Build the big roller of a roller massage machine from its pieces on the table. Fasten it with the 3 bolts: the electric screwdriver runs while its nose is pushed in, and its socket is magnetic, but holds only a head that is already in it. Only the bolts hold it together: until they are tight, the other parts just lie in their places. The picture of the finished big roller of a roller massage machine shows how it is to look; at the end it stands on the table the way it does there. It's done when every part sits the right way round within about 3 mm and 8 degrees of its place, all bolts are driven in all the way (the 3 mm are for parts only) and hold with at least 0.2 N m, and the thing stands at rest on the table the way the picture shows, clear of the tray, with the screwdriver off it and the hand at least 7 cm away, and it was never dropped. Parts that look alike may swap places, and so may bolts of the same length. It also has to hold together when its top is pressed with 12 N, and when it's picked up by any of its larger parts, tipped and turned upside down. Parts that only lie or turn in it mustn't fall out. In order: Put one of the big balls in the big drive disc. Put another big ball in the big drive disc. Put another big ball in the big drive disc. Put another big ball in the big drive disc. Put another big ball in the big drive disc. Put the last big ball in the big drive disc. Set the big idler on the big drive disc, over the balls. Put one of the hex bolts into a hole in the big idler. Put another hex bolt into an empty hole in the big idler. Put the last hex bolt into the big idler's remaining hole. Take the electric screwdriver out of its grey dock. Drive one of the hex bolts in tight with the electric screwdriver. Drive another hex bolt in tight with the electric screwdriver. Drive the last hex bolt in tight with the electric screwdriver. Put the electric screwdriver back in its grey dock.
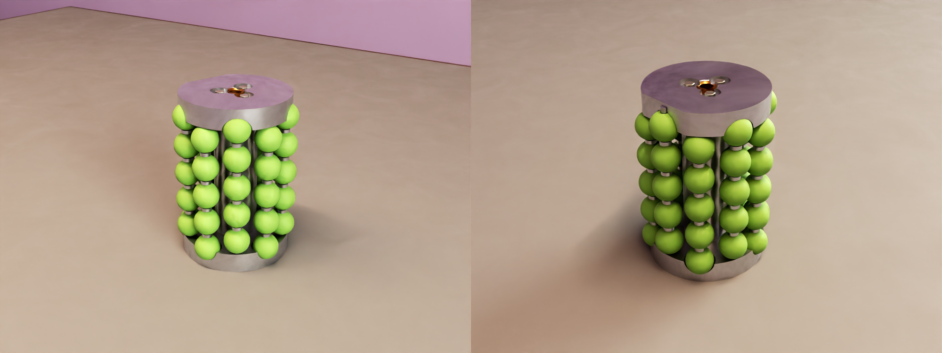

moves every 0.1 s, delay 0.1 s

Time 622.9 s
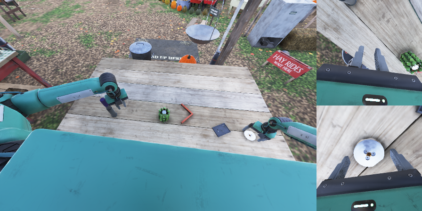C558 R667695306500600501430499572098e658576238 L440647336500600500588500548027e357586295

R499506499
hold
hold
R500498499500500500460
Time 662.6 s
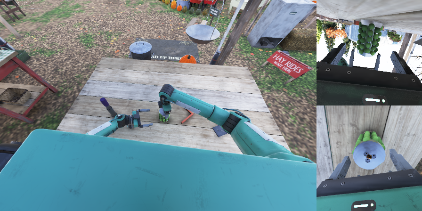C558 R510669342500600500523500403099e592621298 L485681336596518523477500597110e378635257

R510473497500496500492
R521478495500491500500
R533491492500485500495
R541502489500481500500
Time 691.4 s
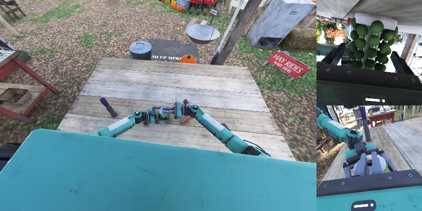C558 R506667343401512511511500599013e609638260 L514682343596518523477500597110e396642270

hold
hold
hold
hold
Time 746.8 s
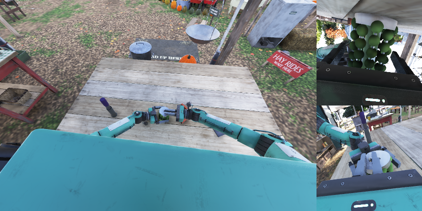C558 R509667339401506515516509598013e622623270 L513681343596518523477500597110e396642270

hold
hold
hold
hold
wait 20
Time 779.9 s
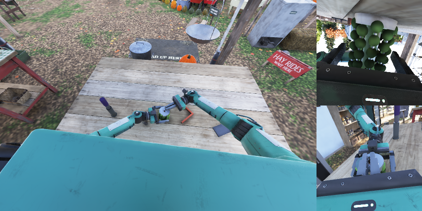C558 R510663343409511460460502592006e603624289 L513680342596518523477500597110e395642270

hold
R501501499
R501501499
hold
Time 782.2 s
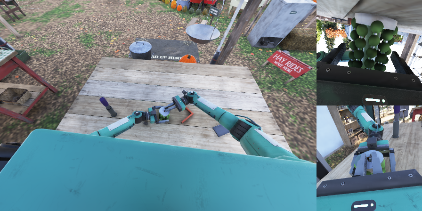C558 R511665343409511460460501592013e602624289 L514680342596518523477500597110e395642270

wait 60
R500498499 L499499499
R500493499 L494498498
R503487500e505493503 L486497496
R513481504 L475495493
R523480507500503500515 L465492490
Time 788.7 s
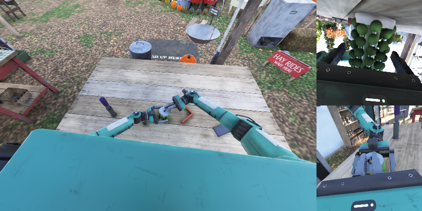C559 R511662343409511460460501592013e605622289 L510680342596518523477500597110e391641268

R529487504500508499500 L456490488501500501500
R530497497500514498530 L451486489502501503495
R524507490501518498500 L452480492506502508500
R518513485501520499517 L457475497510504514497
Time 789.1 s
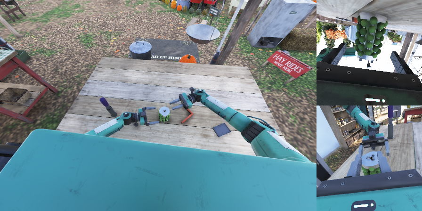C558 R523659344405514474474502596046e618621278 L491676337595521523477497597105e374631262

R515515484501520499500 L463473501513506519500
R516516484500520498517 L467473504514507521497
R517516485500520499500 L469473504513508521500
R517516485501520499517 L469473503513510520496
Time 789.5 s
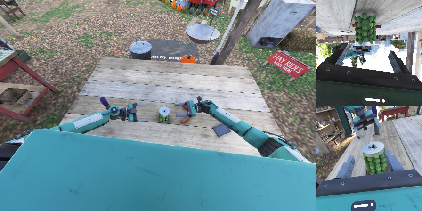C558 R530666338401516502503502600081e628623259 L475665338588542521489474596098e357607273

R516516484501520499500e513502459 L468472503512512520500
R513518486501519499511 L467473503511513521496
R505523491500516500500 L466474504510513521500
R497525495500512500500 L466475504509514520497
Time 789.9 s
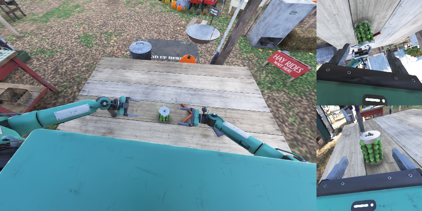C558 R536673333406518530530500595110e631626243 L461654340575564516516459590090e349589277

R493519499500507500500 L464476505509516520500
R493511501 L463477505508517520496
R495504501 L463478505507517520500
L463479506506517519497
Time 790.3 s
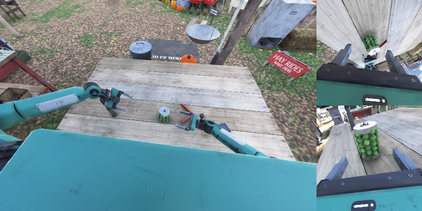C558 R533681333409517538538500592110e627630241 L446644342557582510547457577083e346579277

L463479506506517519500
L462480506505518519496
L461481506504519519500
L460482507503519519497
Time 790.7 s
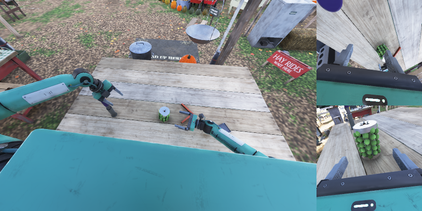C558 R533681333409517538538500592110e627630241 L430636345534594506575469558076e345573277

L459483507502520519500
L460485506500519518497
L462493505499518516500
L469501503498515513500
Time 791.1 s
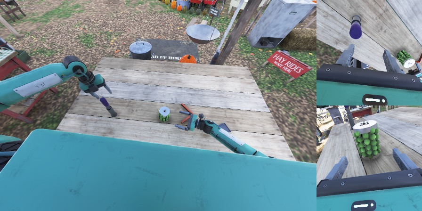C558 R533681333409518538538500592110e627630241 L412629348509600503593490535070e344570278

L483508501498509508500
L496510500
L501507499
hold
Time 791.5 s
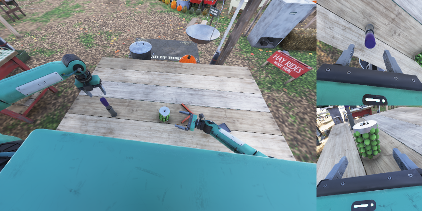C558 R533681333409518538538500592110e627630241 L406632349500600500597500524070e345571278

hold
hold
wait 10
L501499499500500500497
L501502499500500500507
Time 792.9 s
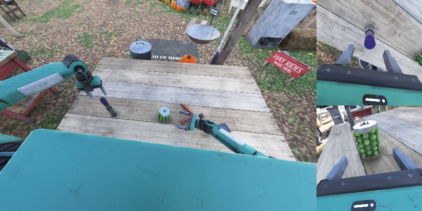C558 R533681333409518537538500592110e627630241 L406633349500600500597500524070e345571279

L501507499500500500495e501499502
L501517499
L502526499
L502533498
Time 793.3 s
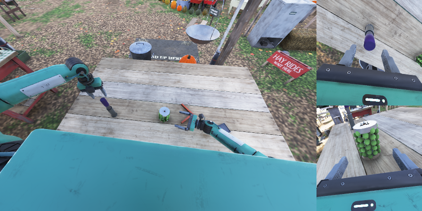C558 R533682333409518538538500592110e627630241 L406639349500600500597500524062e346574279

L501532499
R501499499 L501532499
L501530499
L500524499
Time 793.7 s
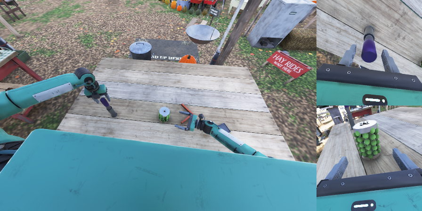C558 R534682333409518538538500592110e627630241 L407653349500600500597500524062e347578280

L500516498
L500508499
hold
hold
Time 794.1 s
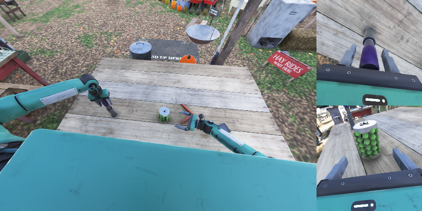C558 R534682333409518538538500592110e627630241 L406659349500600500597500524062e348580281

L501499499500500500460
L501499499500500500460
L500499499501500500460
L501499499501500500490
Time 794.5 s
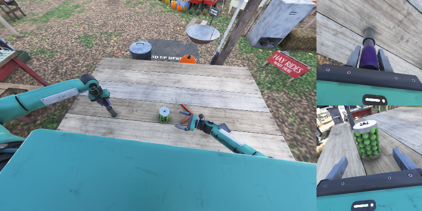C558 R534682333409518538538500592110e627630241 L406659349500600500597500524034e348580281

L501499499500500500490
L501499499500500500490
hold
hold
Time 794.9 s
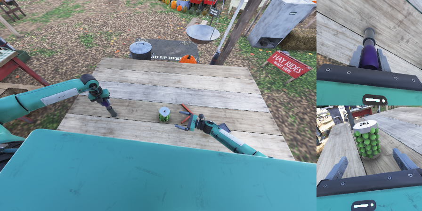C558 R534681333409518538538500592110e627630241 L407659349500600500597500524034e348580281

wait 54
R497499500 L501495499
R493499501 L501489499
R485499503 L501479499
R478500505 L501471499
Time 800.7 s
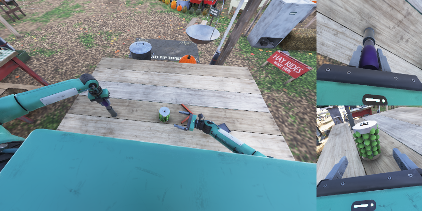C558 R531681333409518537538500592110e625631242 L407657349500600500597500524034e347579280

R472500509 L501461499
R468499512 L501454500
R468499512 L501448500
R471500511e485509520 L503446499
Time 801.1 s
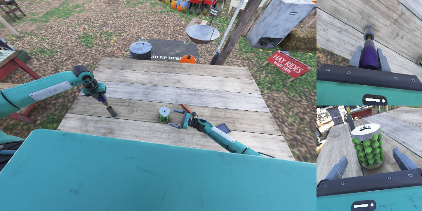C558 R519682338409517537538501593110e618635249 L407641349500600500597500524034e346573279

R474500509 L510448498e501491507
R476499509 L519453497
R482499506 L534467496
R489500504 L548485494
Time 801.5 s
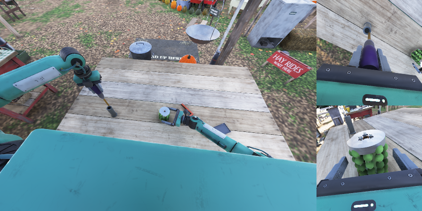C558 R508682342409517537538500593110e612638255 L412620348500600500597500524034e347571284

R495500502 L555495494
L555498494
L554498494e529515539
L554498495
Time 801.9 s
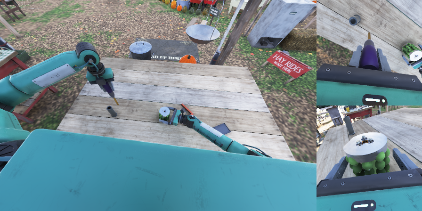C559 R505682343409518537538500592110e611638255 L434618346500600500597500524034e358579299

L555498496
R500498499 L556499497e540510539
L555499496e540500538
L555498495e541494536
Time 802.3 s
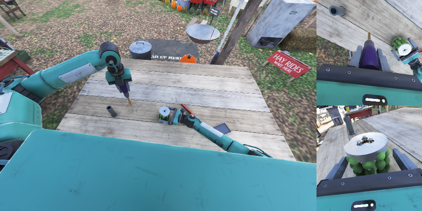C559 R505681343409518537538500592110e612638256 L457618345500600500597500524034e374581316

L555496495e542490535
R501499499500500500486 L554496496
L554497495e547495528
R500499499501500500481 L555498494e548488527
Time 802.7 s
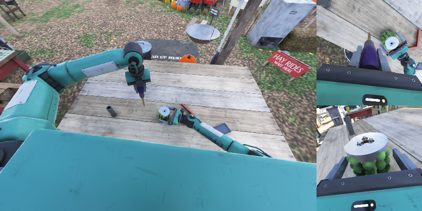C559 R505681343409518537538501592097e612637256 L480617344499600500597500524034e393578330

L554500494
R500499498500500500492 L551502494
L540510495
R499499499500500500490 L525519497
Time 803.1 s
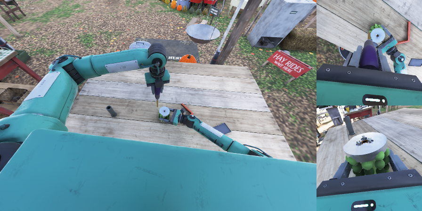C559 R505681343409517538538500592083e611637255 L502618342499600500597500524034e412577337

R499499499500500500490 L511521498
R499499498500500500490 L502515498
L499508498
L498502498
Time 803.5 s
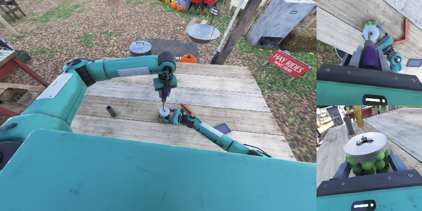C559 R505681343409518538538500592083e611637255 L507626342500600500597500524034e414581337

hold
hold
hold
hold
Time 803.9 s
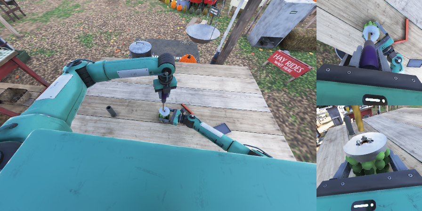C559 R505681343409518538538500592083e611637255 L506626341500600500597500524034e414581337

hold
hold
hold
hold
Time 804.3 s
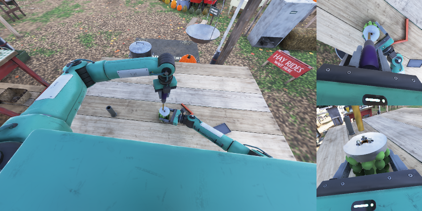C559 R505681343409518538538500592083e611637255 L506626341500600500597500524034e414581337

hold
hold
hold
hold
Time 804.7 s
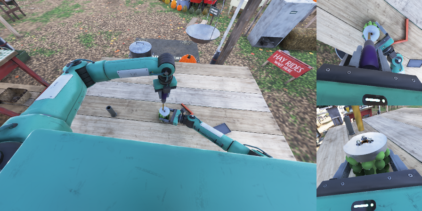C559 R505681343409518538538500592083e611637255 L506626341500600500597500524034e414581337

hold
hold
hold
hold
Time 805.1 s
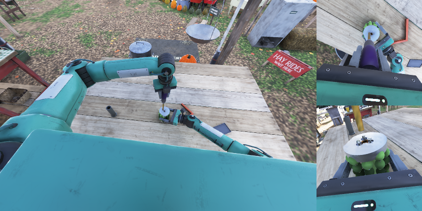C559 R505681343409518538538500592083e611637255 L506626341500600500597500524034e414581337

hold
hold
hold
hold
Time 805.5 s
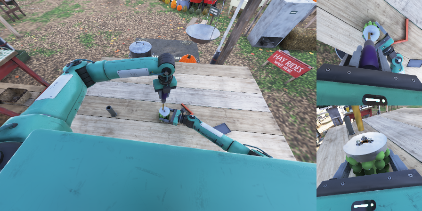C559 R505681343409518538538500592083e611637255 L506626341500600500597500524034e414581337

hold
hold
hold
hold
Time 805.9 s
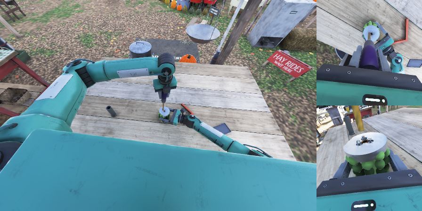C559 R505681343409518538538500592083e611637255 L506626341500600500597500524034e414581337

hold
hold
hold
hold
